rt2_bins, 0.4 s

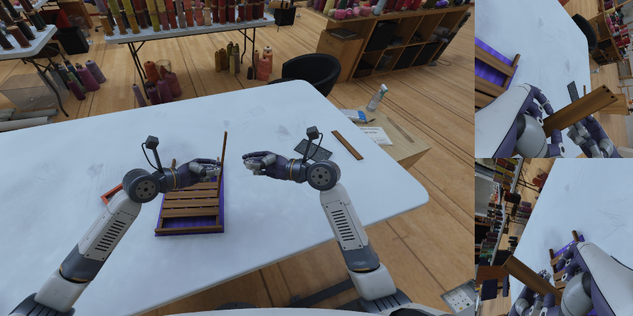R 498 -33 240, 0 100 1, 82 0 -57, 26, tips 16 18 106, 16 75 107, 6 44 74, -10 40 66, -21 39 60. L 492 22 219, -1 -100 -6, -82 -3 58, 14, tips 17 -27 107, 18 -68 107, 6 -45 62, -10 -43 56, -22 -41 51. Base. Head -3 49. Camera 128 -4 683, 65 -3 -76, -5 -100 0

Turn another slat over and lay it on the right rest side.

0 128 128 128 128 128 128 186 128 128 128 128 128 128 128 128 128 128 128 128 128 128 128 127 111 132 118 129 129 255 128 128 128 128 128 128 128 128 128 128 128 128 128 128 128 128 128 128 128 128
